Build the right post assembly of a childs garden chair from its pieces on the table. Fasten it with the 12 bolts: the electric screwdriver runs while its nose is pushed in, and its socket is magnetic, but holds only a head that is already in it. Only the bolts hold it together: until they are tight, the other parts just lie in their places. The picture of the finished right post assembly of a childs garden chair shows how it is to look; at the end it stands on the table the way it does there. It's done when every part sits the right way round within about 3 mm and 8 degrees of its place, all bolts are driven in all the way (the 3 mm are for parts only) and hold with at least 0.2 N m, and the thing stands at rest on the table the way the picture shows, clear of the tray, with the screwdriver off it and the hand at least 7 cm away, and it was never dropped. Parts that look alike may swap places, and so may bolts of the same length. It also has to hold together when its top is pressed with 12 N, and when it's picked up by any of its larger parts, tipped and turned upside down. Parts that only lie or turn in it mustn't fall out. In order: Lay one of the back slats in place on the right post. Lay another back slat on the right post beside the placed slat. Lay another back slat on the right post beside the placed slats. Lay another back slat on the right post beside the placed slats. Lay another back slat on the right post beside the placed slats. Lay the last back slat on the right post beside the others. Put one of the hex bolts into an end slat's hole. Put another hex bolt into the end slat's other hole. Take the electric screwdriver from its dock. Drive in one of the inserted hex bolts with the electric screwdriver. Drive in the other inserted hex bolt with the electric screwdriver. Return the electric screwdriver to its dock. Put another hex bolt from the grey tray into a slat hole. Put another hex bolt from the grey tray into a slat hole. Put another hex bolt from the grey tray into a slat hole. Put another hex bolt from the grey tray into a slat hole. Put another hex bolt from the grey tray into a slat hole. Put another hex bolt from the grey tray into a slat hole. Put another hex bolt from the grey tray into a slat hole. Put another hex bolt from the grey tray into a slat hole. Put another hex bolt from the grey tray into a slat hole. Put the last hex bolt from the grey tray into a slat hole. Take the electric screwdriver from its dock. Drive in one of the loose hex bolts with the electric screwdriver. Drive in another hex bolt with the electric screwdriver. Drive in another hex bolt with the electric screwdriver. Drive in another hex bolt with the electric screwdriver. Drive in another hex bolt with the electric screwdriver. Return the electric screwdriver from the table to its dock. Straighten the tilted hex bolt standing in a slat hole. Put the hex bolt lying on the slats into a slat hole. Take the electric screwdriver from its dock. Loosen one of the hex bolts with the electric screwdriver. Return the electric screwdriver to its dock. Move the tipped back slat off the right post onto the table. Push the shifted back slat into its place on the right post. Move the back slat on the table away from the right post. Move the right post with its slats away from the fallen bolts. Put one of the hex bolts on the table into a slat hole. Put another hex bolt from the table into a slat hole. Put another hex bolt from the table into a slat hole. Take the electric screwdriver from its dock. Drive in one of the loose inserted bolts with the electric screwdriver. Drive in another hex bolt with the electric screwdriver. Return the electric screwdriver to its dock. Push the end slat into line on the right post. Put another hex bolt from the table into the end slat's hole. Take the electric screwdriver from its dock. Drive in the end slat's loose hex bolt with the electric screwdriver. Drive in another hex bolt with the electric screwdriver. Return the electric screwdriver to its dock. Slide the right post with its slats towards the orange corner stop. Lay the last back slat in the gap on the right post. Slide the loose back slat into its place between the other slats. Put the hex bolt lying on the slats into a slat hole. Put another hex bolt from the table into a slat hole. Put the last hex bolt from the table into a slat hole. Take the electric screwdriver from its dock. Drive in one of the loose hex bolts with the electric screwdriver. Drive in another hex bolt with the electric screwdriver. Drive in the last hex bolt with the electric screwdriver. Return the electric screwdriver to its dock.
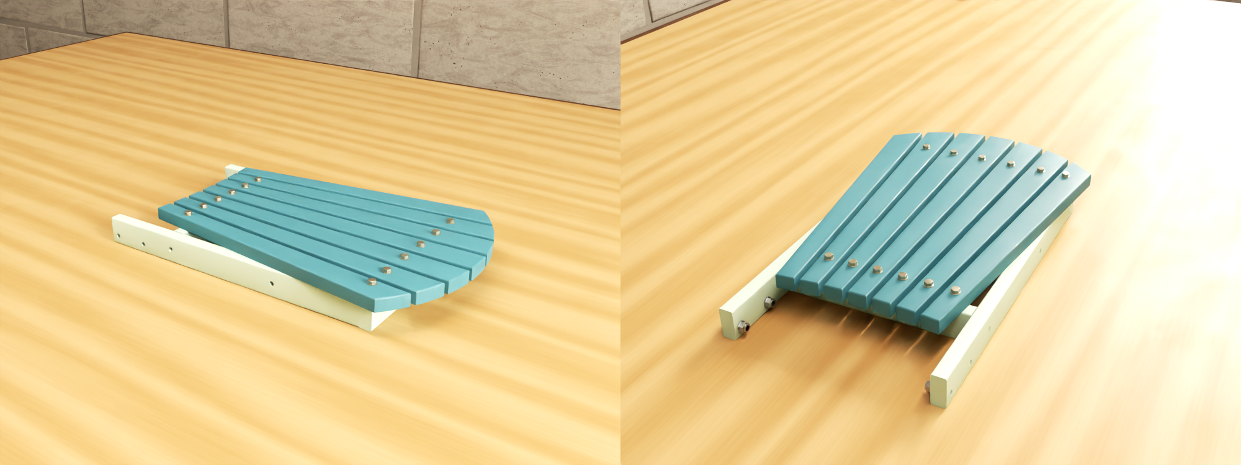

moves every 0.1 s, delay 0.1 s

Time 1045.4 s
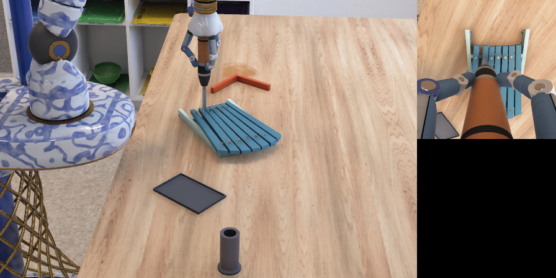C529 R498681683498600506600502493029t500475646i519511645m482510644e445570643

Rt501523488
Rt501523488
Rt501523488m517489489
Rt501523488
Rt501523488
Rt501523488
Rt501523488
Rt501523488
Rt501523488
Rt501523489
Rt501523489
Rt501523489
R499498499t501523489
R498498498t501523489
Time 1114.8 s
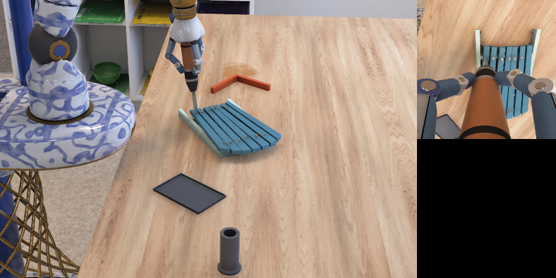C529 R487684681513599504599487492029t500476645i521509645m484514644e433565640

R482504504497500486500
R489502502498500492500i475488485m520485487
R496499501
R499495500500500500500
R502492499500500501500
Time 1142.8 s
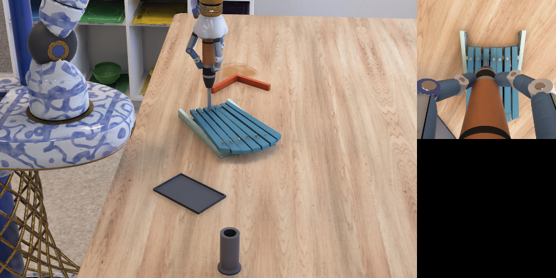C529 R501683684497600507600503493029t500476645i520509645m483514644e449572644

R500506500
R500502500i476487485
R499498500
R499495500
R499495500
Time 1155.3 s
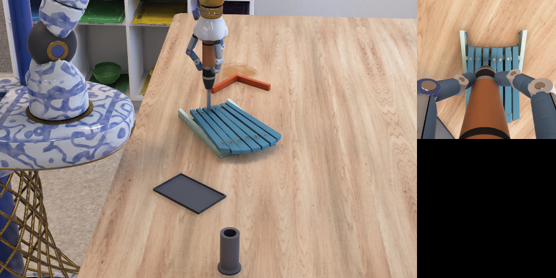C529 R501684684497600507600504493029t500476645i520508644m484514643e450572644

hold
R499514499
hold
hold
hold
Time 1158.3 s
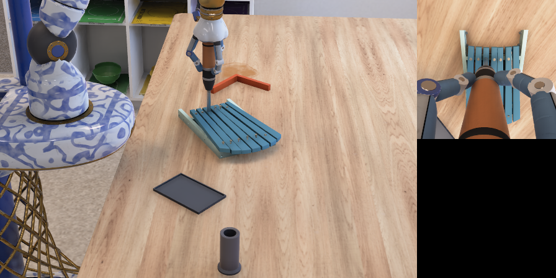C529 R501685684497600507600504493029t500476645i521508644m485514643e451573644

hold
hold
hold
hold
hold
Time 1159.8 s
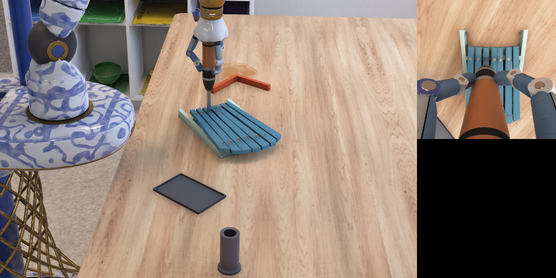C529 R501685684497600507600504493029t500476645i521508644m485514643e451573644

hold
hold
hold
hold
hold
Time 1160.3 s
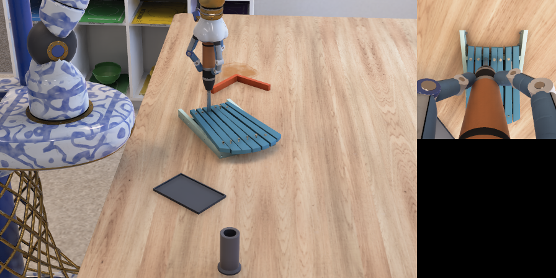C529 R501685684497600507600504493029t500476645i521508644m485514643e451573644

hold
hold
hold
hold
hold
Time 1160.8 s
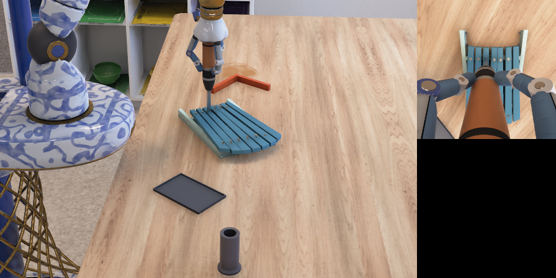C529 R501685684497600507600504493029t500476645i521508644m485514643e451573644

hold
hold
hold
hold
hold
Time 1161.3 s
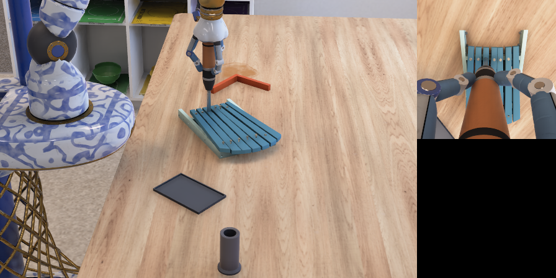C529 R501685684497600507600504493029t500476645i521508644m485514643e451573644

hold
hold
hold
hold
hold
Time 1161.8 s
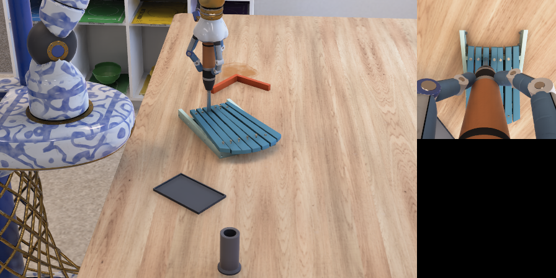C529 R501685684497600507600504493029t500476645i521508644m485514643e451573644

hold
hold
hold
hold
hold
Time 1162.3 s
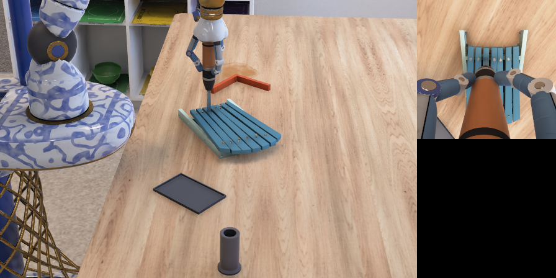C529 R501685684497600507600504493029t500476645i521508644m485514643e451573644

hold
hold
hold
hold
hold
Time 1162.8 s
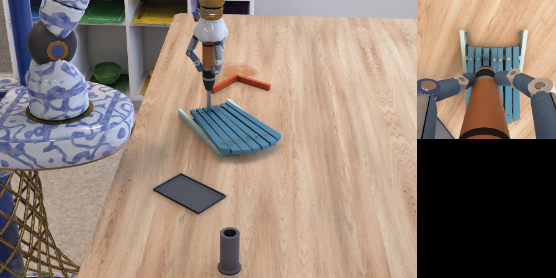C529 R501685684497600507600504493029t500476645i521508644m485514643e451573644

hold
hold
hold
hold
hold
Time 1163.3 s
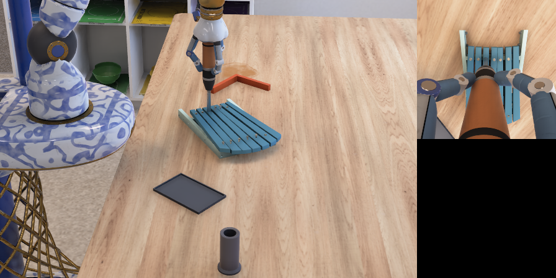C529 R501685684497600507600504493029t500476645i521508644m485514643e451573644

hold
hold
hold
hold
hold
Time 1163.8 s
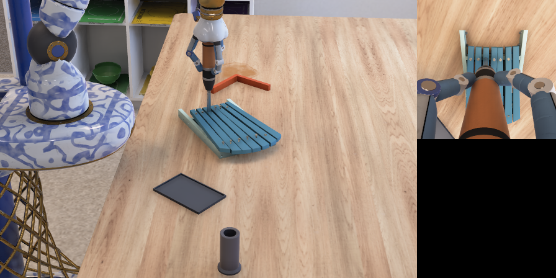C529 R501685684497600507600504493029t500476645i521508644m485514643e451573644

hold
hold
hold
hold
hold
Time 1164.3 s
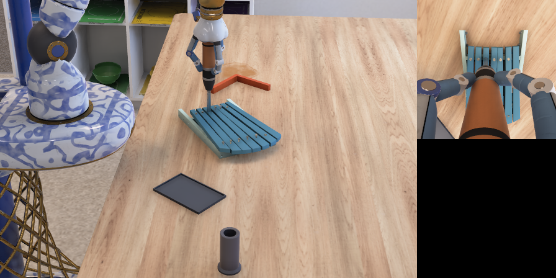C529 R501685684497600507600504493029t500476645i521508644m485514643e451573644

hold
hold
hold
hold
hold
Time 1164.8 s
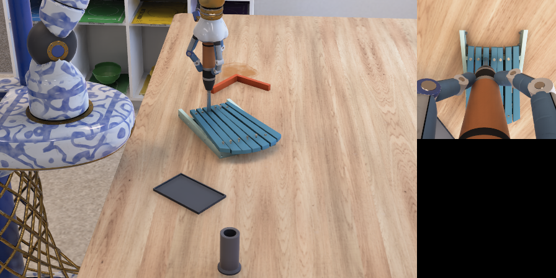C529 R501685684497600507600504493029t500476645i521508644m485514643e451573644

hold
hold
hold
hold
hold
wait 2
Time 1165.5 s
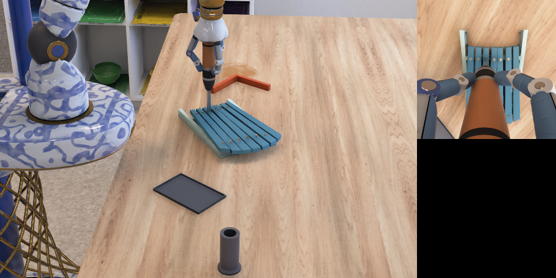C529 R501685684497600507600504493029t500476645i521508644m485514643e451573644

hold
hold
hold
hold
hold
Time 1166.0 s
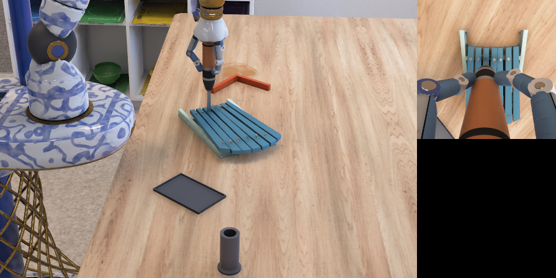C529 R501685684497600507600504493029t500476645i521508644m485514643e451573644

hold
hold
hold
hold
hold
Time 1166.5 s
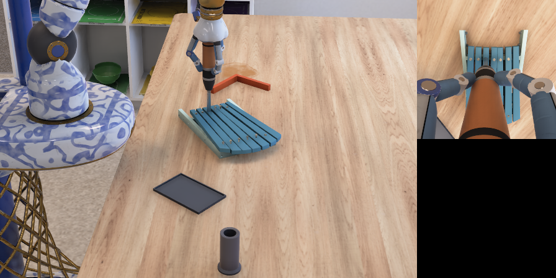C529 R501685684497600507600504493029t500476645i521508644m485514643e451573644

hold
hold
hold
hold
hold
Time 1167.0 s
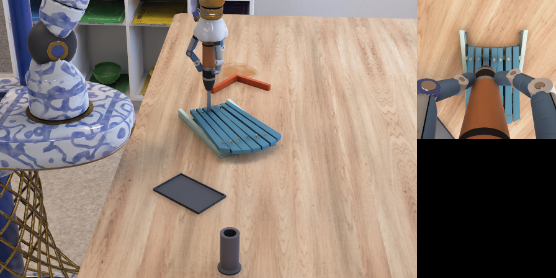C529 R501685684497600507600504493029t500476645i521508644m485514643e451573644

hold
hold
hold
hold
hold
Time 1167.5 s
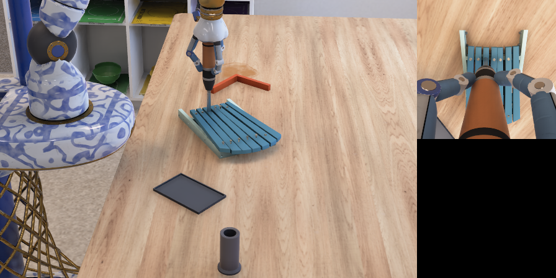C529 R501685684497600507600504493029t500476645i521508644m485514643e451573644

hold
hold
hold
hold
hold
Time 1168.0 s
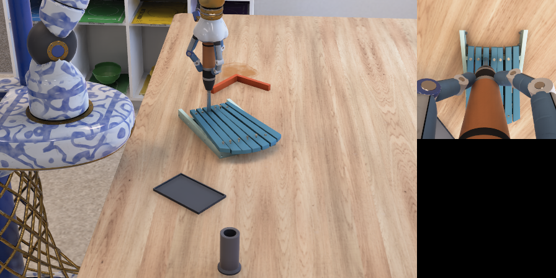C529 R501685684497600507600504493029t500476645i521508644m485514643e451573644

hold
hold
hold
hold
hold
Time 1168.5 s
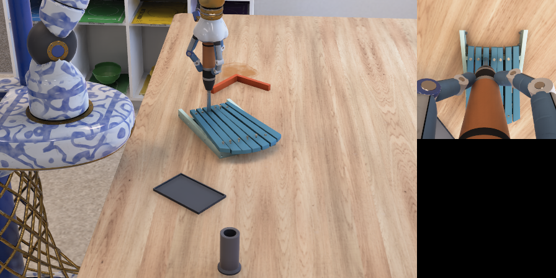C529 R501685684497600507600504493029t500476645i521508644m485514643e451573644

hold
hold
hold
hold
hold
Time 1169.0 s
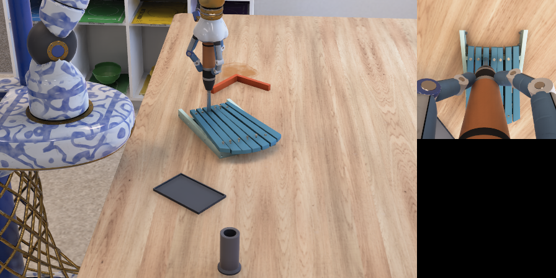C529 R501685684497600507600504493029t500476645i521508644m485514643e451573644

hold
hold
hold
hold
hold
hold
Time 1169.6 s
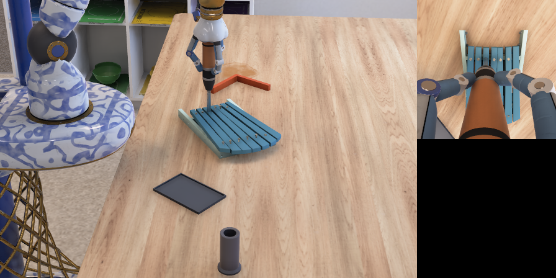C529 R501685684497600507600504493029t500476645i521508644m485514643e451573644

hold
hold
hold
hold
hold
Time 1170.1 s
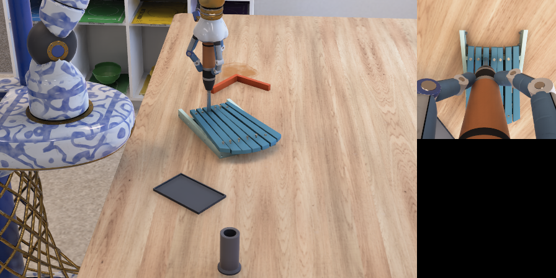C529 R501685684497600507600504493029t500476645i521508644m485514643e451573644

hold
hold
hold
hold
hold
hold
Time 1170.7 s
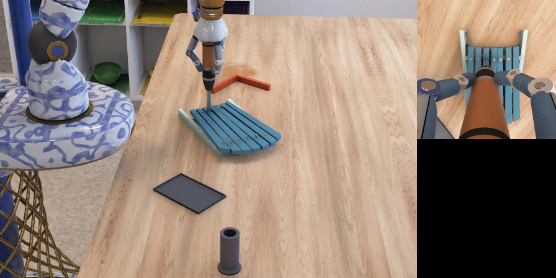C529 R501685684497600507600504493029t500476645i520508644m485514643e451573644

hold
hold
hold
hold
hold
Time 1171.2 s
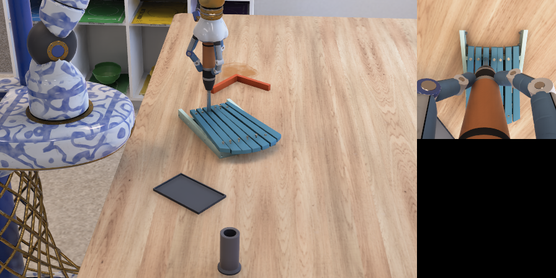C529 R501685684497600507600504493029t500476645i520508644m485514643e451573644

hold
hold
hold
hold
hold
hold
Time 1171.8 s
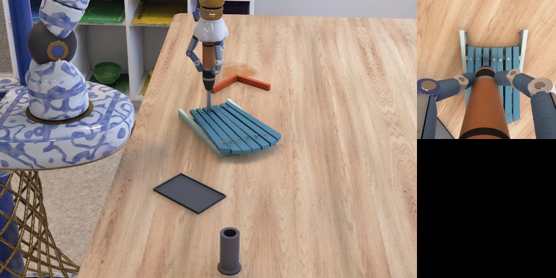C529 R501685684497600507600504493029t500476645i520508644m485514643e451573644

hold
R499509500
R498504499500500500500
R492502498501500495500m519484487
R485500497502500489500i475489485
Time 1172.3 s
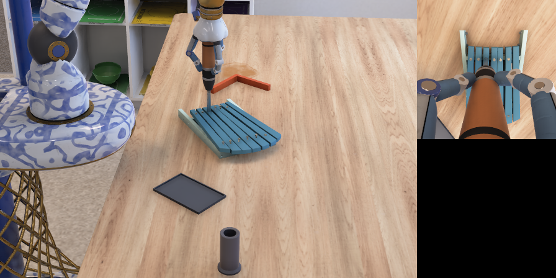C529 R500685684499600508600501493029t500476645i520508645m484514644e448571643

R480501496502500486500
R479503496502500485500
R480505496502500485500
R481505496502499486500
R487503497501499491500i474489485
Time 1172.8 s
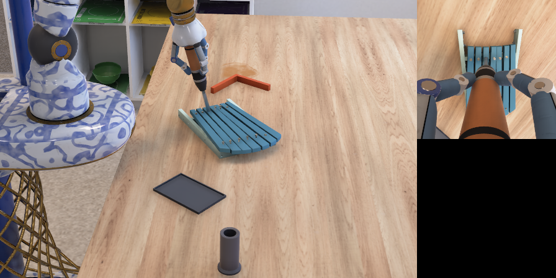C529 R492685681525596514597476492029t500476645i521508645m485515644e433565640

R494501499
R499498500t500520490
R500494499m519483487
R508489500499501506500
R517484502498501511500t500521490i475489485
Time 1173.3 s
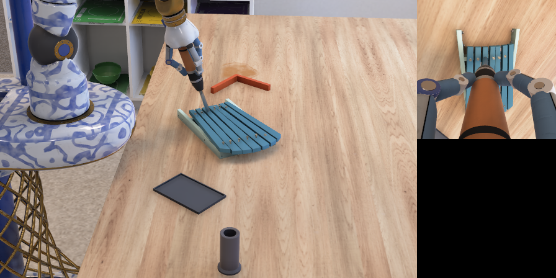C529 R490685681527595514596474493029t500476646i520508645m484514644e431564639

R526487504497500515500m520485487
R530492505497500516500
R531496506498500515500m520485486
R529497506498500514500
R519499504498500509500
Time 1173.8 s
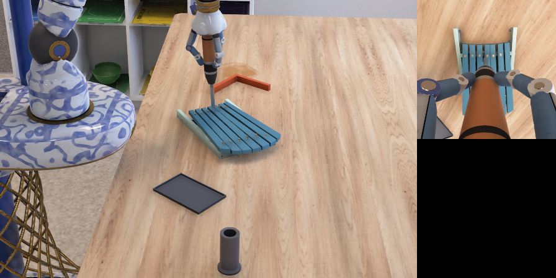C529 R505680684499600507600502493029t500476646i520508645m484514644e449571643

hold
hold
hold
hold
hold
